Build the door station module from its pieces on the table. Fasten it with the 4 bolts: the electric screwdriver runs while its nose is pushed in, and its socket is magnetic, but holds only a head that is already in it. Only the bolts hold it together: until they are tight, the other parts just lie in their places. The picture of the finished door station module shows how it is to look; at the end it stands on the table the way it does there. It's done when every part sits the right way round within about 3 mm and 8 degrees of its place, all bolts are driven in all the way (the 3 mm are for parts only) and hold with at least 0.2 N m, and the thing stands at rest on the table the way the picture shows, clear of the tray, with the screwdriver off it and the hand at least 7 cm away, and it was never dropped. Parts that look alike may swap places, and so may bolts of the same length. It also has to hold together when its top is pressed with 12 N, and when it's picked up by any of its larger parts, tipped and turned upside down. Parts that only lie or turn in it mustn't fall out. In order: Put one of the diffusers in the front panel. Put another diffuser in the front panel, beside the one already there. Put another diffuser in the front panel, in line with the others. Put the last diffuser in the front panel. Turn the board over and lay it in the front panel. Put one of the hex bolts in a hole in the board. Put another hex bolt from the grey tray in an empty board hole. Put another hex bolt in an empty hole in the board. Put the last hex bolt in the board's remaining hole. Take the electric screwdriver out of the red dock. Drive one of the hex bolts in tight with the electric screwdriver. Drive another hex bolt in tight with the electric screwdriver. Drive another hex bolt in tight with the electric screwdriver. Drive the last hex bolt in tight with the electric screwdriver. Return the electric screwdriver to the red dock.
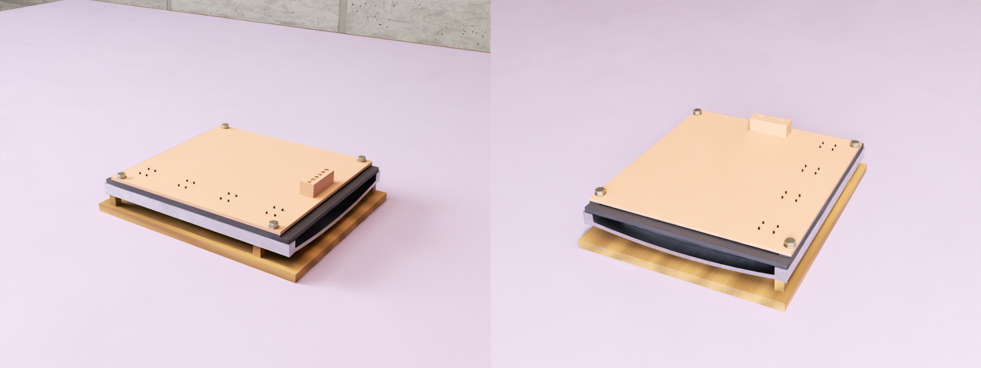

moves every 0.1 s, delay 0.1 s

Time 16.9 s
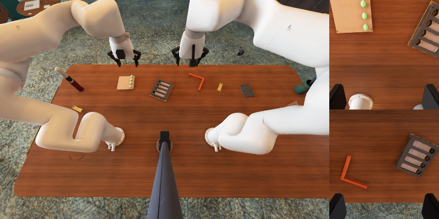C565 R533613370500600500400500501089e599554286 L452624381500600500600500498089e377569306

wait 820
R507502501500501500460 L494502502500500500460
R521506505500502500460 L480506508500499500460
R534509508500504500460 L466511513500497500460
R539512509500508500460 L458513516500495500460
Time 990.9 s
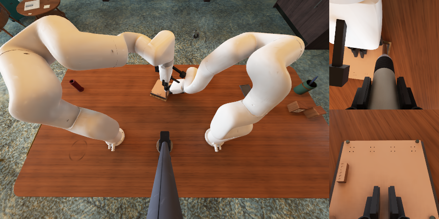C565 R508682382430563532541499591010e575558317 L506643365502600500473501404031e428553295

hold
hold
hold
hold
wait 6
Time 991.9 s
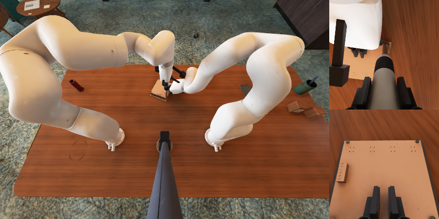C565 R508682382430563532541499591010e575558317 L506643365502600500473501404031e428553295

hold
hold
hold
hold
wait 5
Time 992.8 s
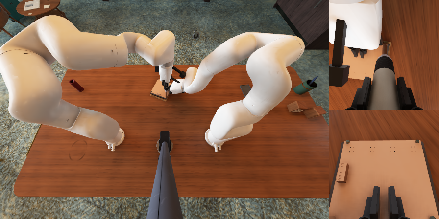C565 R508682382430563532541499591010e575558317 L506643365502600500473501404031e428553295

hold
hold
hold
hold
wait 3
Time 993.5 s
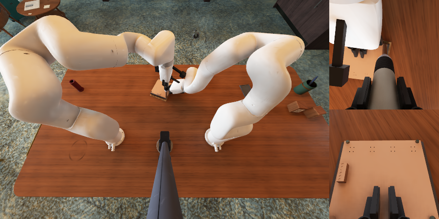C565 R508682382430563532541499591010e575558317 L506643365502600500473501404031e428553295

hold
hold
hold
hold
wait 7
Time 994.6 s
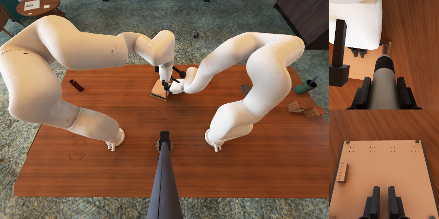C565 R508682382430563532541499591010e575558317 L506643365502600500473501404031e428553295

hold
hold
hold
hold
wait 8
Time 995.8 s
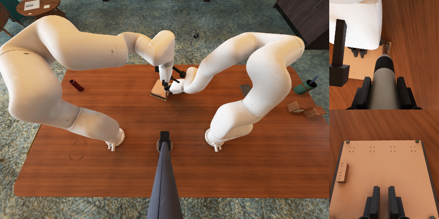C565 R508682382430563532541499591010e575558317 L506643365502600500473501404031e428553295

hold
hold
hold
hold
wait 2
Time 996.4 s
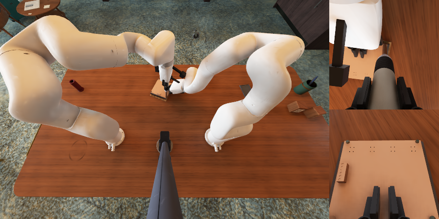C565 R508682382430563532541499591010e575558317 L506643365502600500473501404031e428553295

hold
hold
hold
hold
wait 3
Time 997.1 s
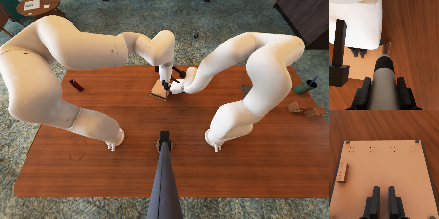C565 R508682382430563532541499591010e575558317 L506643365502600500473501404031e428553295

hold
hold
hold
hold
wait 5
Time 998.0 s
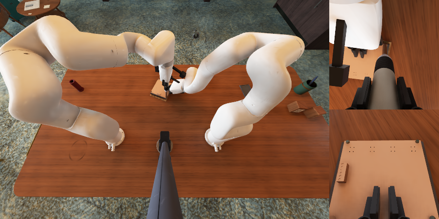C565 R508682382430563532541499591010e575558317 L506643365502600500473501404031e428553295

hold
hold
hold
hold
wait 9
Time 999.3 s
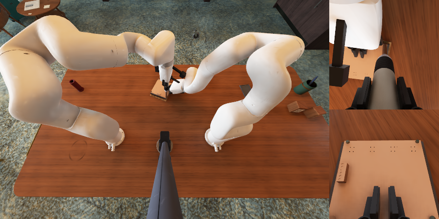C565 R508682382430563532541499591010e575558317 L506643365502600500473501404031e428553295

hold
hold
hold
hold
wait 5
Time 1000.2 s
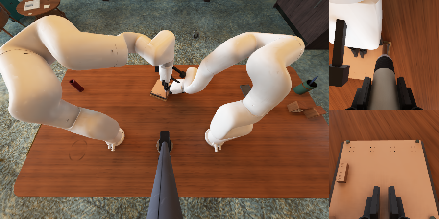C565 R508682382430563532541499591010e575558317 L506643365502600500473501404031e428553295

hold
hold
hold
hold
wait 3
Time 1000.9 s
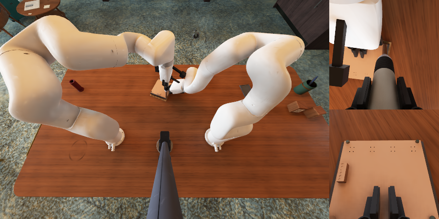C565 R508682382430563532541499591010e575558317 L506643365502600500473501404031e428553295

hold
hold
hold
hold
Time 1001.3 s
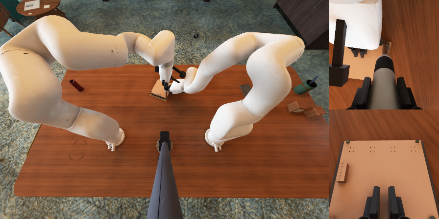C565 R508682382430563532541499591010e575558317 L506643365502600500473501404031e428553295

hold
hold
hold
hold
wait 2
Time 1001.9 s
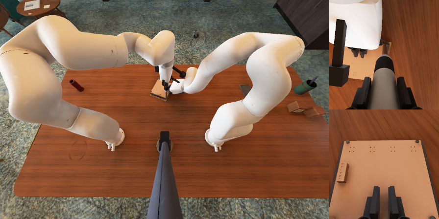C565 R508682382430563532541499591010e575558317 L506643365502600500473501404031e428553295

hold
hold
hold
hold
hold
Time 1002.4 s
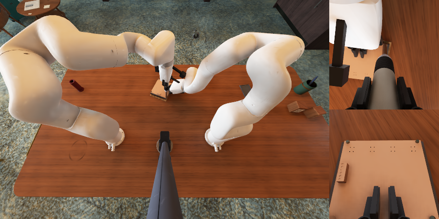C565 R508682382430563532541499591010e575558317 L506643365502600500473501404031e428553295

hold
hold
hold
hold
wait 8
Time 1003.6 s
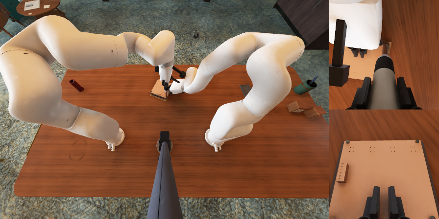C565 R508682382430563532541499591010e575558317 L506643365502600500473501404031e428553295

hold
hold
hold
hold
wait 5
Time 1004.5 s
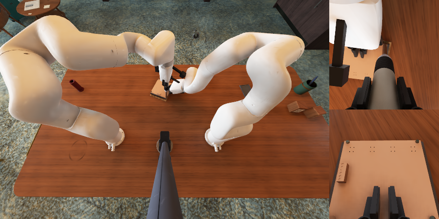C565 R508682382430563532541499591010e575558317 L506643365502600500473501404031e428553295

hold
R501506497
hold
hold
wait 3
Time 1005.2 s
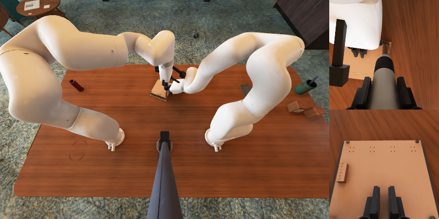C565 R508682382430563532541499591010e575558317 L506643365502600500473501404031e428553295

hold
hold
hold
hold
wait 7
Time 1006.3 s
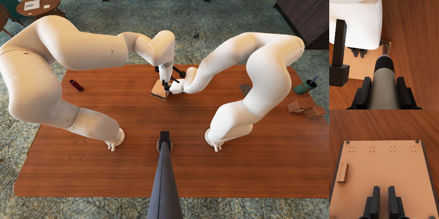C565 R508682382430563532541499591010e575558317 L506643365502600500473501404031e428553295

hold
hold
hold
hold
hold
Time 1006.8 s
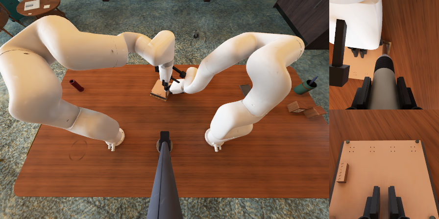C565 R508682382430563532541499591010e575558317 L506643365502600500473501404031e428553295

hold
hold
hold
hold
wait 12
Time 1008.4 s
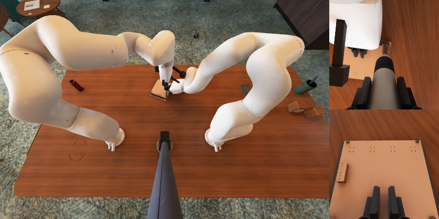C565 R508682382430563532541499591010e575558317 L506643365502600500473501404031e428553295

hold
hold
hold
hold
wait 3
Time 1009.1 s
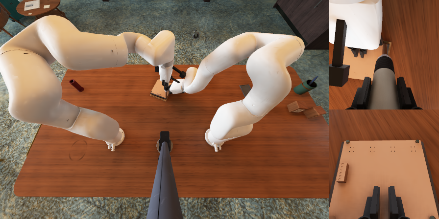C565 R508682382430563532541499591010e575558317 L506643365502600500473501404031e428553295

hold
hold
hold
hold
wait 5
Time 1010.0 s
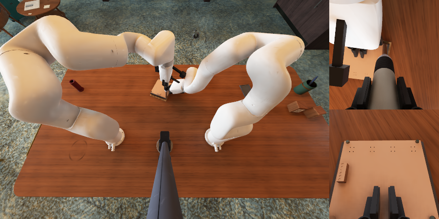C565 R508682382430563532541499591010e575558317 L506643365502600500473501404031e428553295

hold
hold
hold
hold
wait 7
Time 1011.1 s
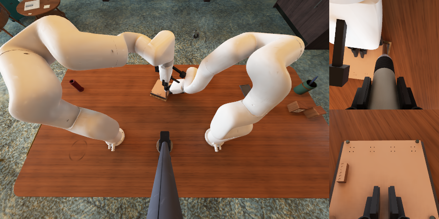C565 R508682382430563532541499591010e575558317 L506643365502600500473501404031e428553295

hold
hold
hold
hold
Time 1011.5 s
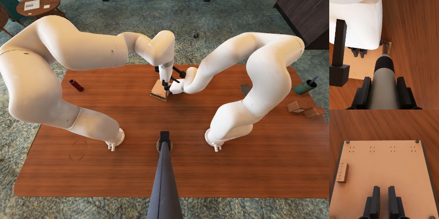C565 R508682382430563532541499591010e575558317 L506643365502600500473501404031e428553295

hold
hold
hold
hold
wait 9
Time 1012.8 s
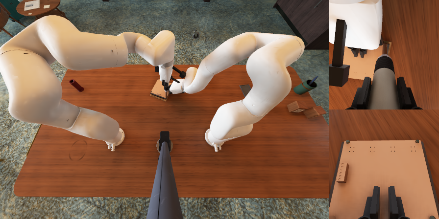C565 R508682382430563532541499591010e575558317 L506643365502600501473501404031e428553295

hold
hold
hold
hold
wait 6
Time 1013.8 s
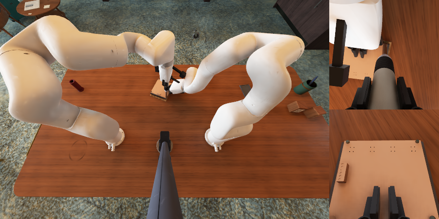C565 R508682382430563532541499591010e575558317 L506643365502600501473501404031e428553295

hold
hold
hold
hold
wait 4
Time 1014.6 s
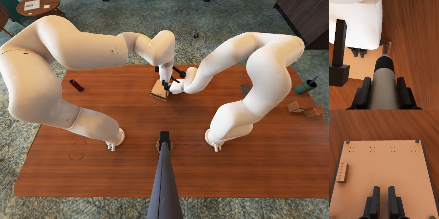C565 R508682382430563532541499591010e575558317 L506643365502600501473501404031e428553295

hold
hold
hold
hold
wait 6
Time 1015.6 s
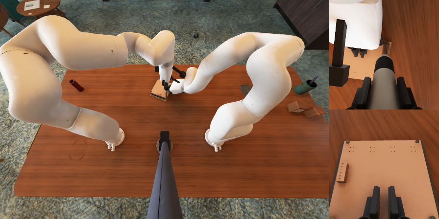C565 R508682382430563532541499591010e575558317 L506643365502600501473501404031e428553295

hold
hold
hold
hold
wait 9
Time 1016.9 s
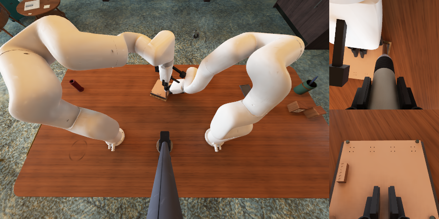C565 R508682382430563532541499591010e575558317 L506643365502600501473501404031e428553295

hold
hold
hold
hold
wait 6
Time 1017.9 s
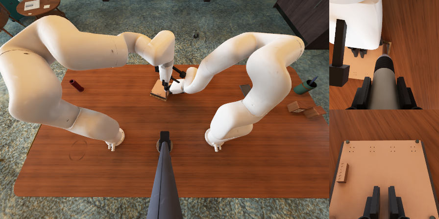C565 R508682382430563532541499591010e575558317 L506643365502600501473501404031e428553295

hold
hold
hold
hold
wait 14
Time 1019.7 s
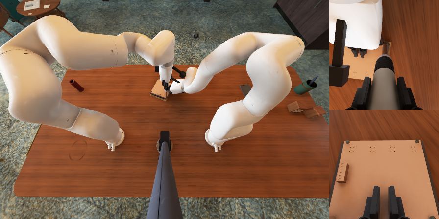C565 R508682382430563532541499591010e575558317 L506643365502600501473501404031e428553295

hold
hold
hold
hold
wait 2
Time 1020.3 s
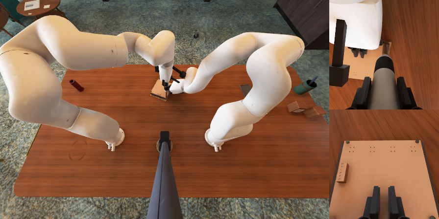C565 R508682382430563532541499591010e575558317 L506643365502600501473501404031e428553295

hold
hold
hold
hold
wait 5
